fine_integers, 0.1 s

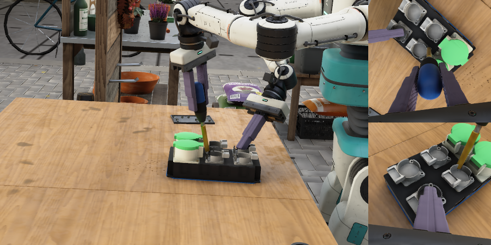R 349 118 827, 42 57 -70, 80 -60 0, 0. L 477 169 956, -14 -20 -97, 56 79 -25, 36. Base. Camera 337 1789 1363, 10 -96 -27, -99 -12 6
34883,11782,82705,-23411,-11708,-9741,0,47668,16924,95637,-9283,-29043,3650,3580,0,0,0

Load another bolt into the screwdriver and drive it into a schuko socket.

34574,11391,80838,-23715,-11787,-9313,0,47890,16485,96078,-9241,-28668,3661,2627,-4,-17,-4
